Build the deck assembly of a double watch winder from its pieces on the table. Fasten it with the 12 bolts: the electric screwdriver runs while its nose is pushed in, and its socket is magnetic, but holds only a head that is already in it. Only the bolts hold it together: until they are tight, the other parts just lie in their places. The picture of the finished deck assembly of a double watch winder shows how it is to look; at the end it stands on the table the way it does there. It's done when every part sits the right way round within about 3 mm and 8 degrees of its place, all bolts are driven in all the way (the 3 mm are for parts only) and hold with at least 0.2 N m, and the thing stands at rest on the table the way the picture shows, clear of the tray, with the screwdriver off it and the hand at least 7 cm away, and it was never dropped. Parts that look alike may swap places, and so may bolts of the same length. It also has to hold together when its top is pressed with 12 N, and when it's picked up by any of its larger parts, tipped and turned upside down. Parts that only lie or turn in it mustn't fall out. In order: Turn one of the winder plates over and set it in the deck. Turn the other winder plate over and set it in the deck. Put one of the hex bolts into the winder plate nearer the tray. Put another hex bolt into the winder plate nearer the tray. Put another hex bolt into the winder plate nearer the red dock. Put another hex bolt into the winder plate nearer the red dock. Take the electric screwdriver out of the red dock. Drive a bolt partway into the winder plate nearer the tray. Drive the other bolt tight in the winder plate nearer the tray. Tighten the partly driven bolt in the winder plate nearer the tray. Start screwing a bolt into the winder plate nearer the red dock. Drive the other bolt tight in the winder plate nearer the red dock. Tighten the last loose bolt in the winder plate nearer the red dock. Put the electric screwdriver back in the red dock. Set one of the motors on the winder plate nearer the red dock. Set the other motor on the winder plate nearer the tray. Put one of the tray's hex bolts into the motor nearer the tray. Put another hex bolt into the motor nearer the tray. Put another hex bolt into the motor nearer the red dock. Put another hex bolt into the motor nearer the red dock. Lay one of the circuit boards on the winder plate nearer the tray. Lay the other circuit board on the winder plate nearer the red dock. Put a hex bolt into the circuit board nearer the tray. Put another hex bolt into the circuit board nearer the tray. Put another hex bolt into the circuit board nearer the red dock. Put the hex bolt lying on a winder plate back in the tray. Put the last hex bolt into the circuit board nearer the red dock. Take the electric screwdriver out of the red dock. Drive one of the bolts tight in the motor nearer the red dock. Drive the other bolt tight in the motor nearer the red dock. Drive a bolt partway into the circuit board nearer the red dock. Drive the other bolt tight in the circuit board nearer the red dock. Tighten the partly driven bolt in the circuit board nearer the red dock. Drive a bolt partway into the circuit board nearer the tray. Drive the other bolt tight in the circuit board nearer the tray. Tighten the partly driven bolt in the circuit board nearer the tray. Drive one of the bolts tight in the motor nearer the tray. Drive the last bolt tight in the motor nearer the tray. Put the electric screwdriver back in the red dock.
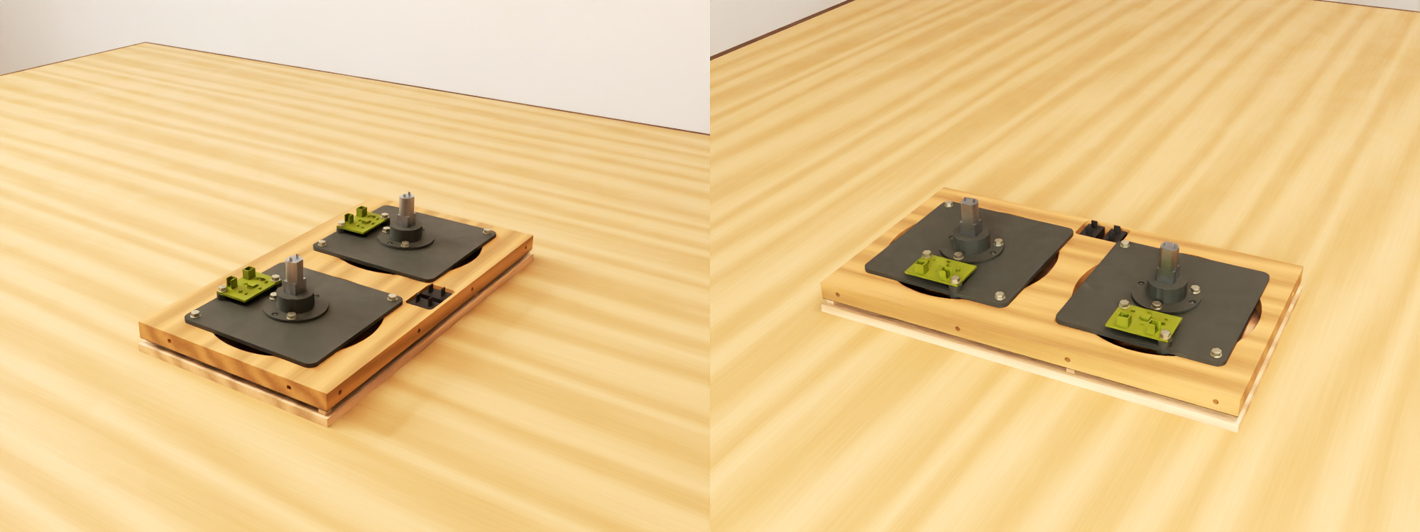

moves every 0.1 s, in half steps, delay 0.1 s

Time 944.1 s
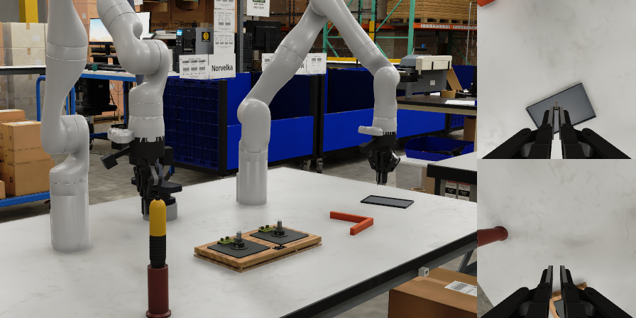C510 R450589588500600501459499591011e407455626 L616610758499600499444500583006e570471778

L541540544
L525546526
L511546509
L506540500
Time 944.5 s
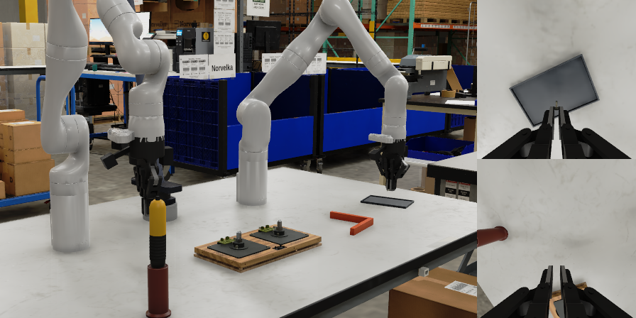C510 R450589588500600501459499591011e407455626 L624618766499600500443500582006e578478782

L500530497
L500518497
L501508499
L500504500
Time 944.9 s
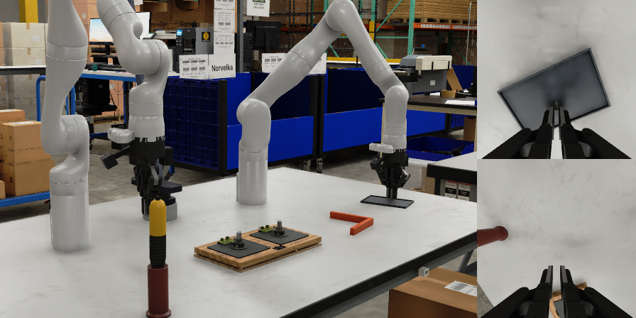C510 R450589588500600501459499591011e407455626 L624624766500600500443500582006e581481781

hold
hold
hold
L500500500
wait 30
L500500500500500500514
L500500500500500500507
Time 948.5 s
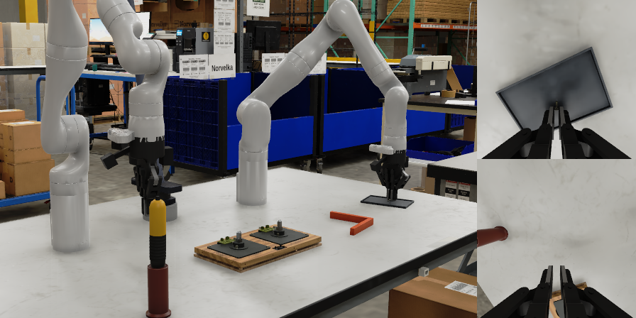C510 R450589588500600501459499591011e407455626 L624624766500600500443500582006e581481781

hold
hold
hold
hold
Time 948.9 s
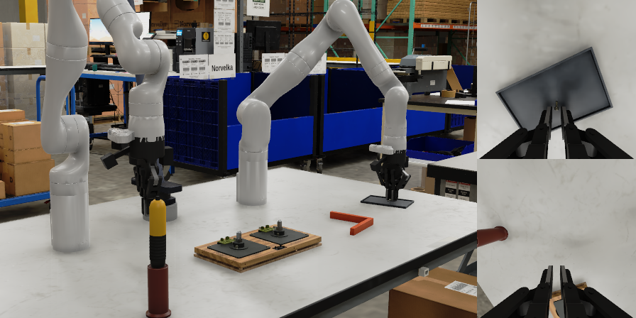C510 R450589588500600501459499591011e407455626 L624624766500600500443500582013e581481781

hold
L500496500
L500490500
L501478501500498500500
L500470500500488500500
L501468499499470499500
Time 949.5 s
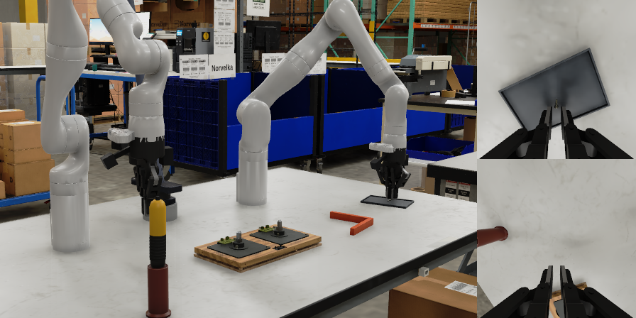C510 R450589588500600501459499591011e407455626 L624620766500600500440500580013e578478781

L497476497499454501503e484480468
L497486497499438501500e492482442
L497494494500430500500e497486426
L497496497500428500496e497490421
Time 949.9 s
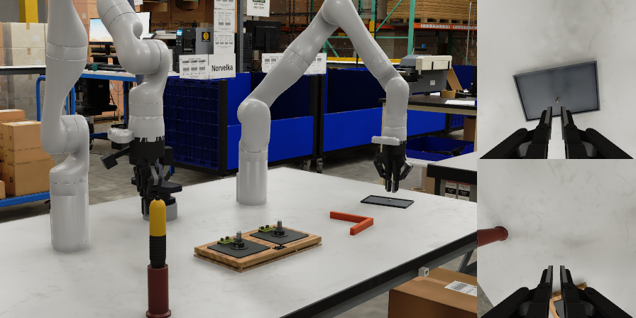C510 R450589588500600501459499591011e407455626 L624617766500600499416500554017e576475771

L496496498500426500500e499494419
L496496498500424500494e499498419
L497496497501424501500e500504418
L497498497501424501500e502510414
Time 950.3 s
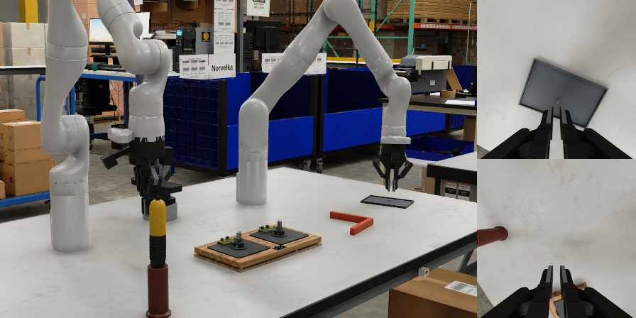C510 R450589588500600501459499591011e407455626 L623616765500600499400500500010e576474753

L497498497501422499500e503516410
L496498498501420499500e503524407
L496496498500418500500e505534403
L496498498500418500503e509544401
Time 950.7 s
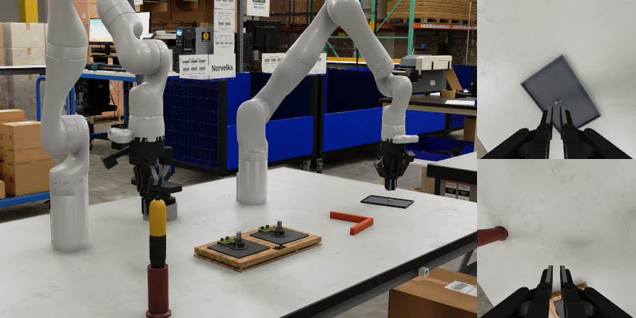C510 R450589588500600501459499591011e407455626 L622615764501600500417500444010e576479734

L496498498501426501500e509544415
L496498498501434501500
L497498500500438500495e503520465
L494500500500440500500
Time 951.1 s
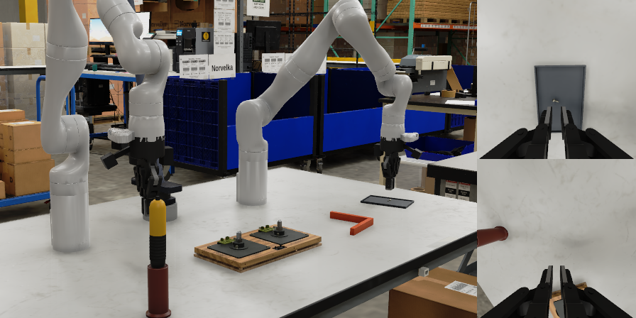C510 R450589588500600501459499591011e407455626 L622614763501600500459500409013e577486720

L496500498500442500500
L499498499500442500500
L496500498501442501500
L496498498501442501500e504522472
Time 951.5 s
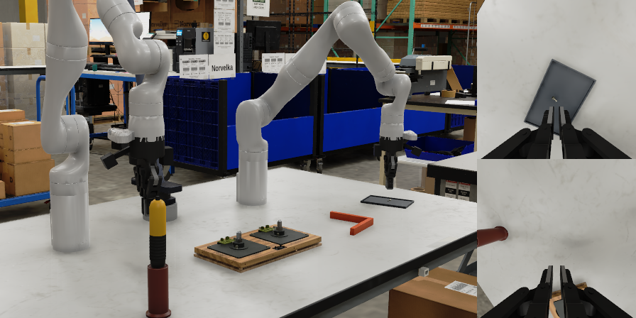C510 R450589588500600501459499591011e407455626 L621614763501600500502500400007e577489715

L496498498500442500500e506530465
L496508498500442500500
L496518496500444500500
L497528497500460500500
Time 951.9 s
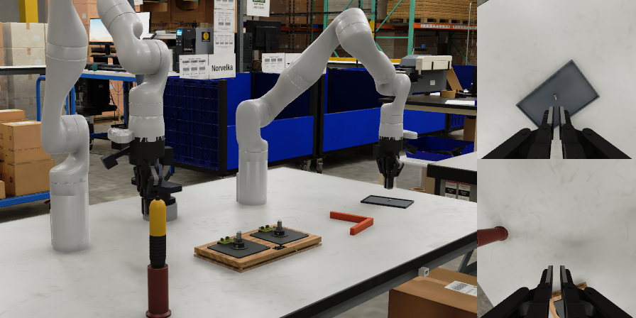C510 R450589588500600501459499591011e407455626 L620615762500600501544500410007e579495709

L499534499500480500500
L499528501
L500514500
L501506501
